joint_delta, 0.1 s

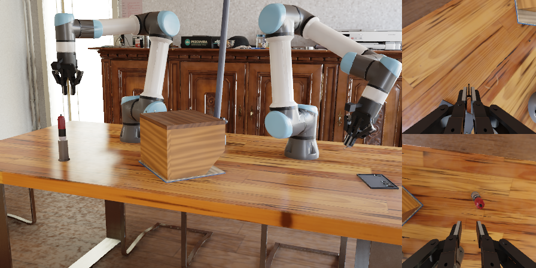R joints -27 -12 108 96 90 -33, 480 -482 302, 0 0 -100, 11 -99 0, 27. L joints -63 -7 124 100 72 -107, 396 616 165, 16 -38 -91, -68 -71 18, 6. Camera 1868 602 491, -92 -33 -22, -34 94 0

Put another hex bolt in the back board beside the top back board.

R499500500500499499500 L578460494473534643494
